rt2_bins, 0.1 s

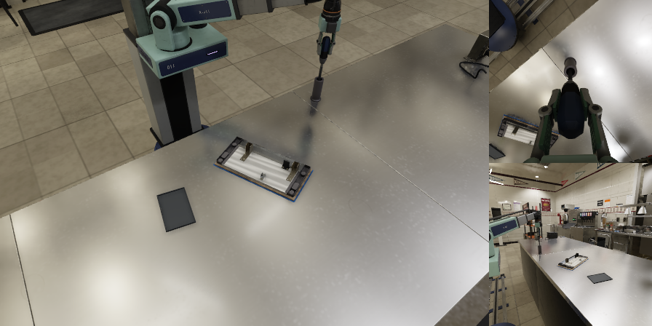R 539 433 994, 1 0 -100, 54 84 1, 30. Base. Camera 1359 -471 1647, -56 36 -74, 55 84 -1

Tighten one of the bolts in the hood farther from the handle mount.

0 128 128 133 128 128 128 254 128 128 128
